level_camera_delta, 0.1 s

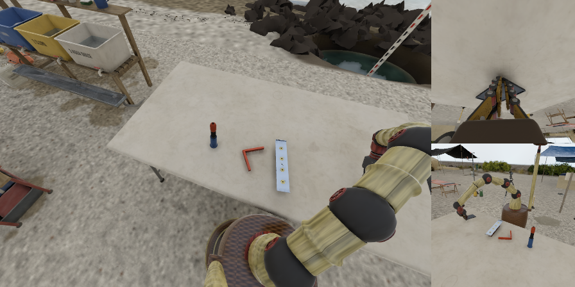R 777 836 252, 8 83 -55, 99 0 15, 6. Base. Camera 864, 0 85 53, 100 0 0

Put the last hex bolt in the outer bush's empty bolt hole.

R491482500502503498495
